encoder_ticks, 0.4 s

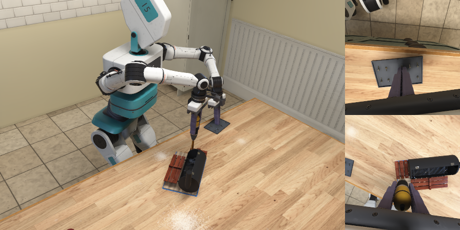R joints 127 24 -125 92 -55 74 52, 481 -133 189, 0 0 -100, 0 -100 0, 36. L joints 79 52 -91 107 -107 76 -130, 477 231 17, 17 -2 -99, 13 99 0, 2. Torso joints 288. Base. Camera 935 -1310 1094, -37 75 -55, 88 48 6
3496,2319,623,3090,1417,2889,2641,36,2948,2638,1010,3271,832,2918,567,2,288,0,0,2048

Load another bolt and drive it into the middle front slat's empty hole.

3494,2319,623,3088,1418,2890,2640,26,2947,2637,1010,3269,832,2917,567,0,288,0,0,2048
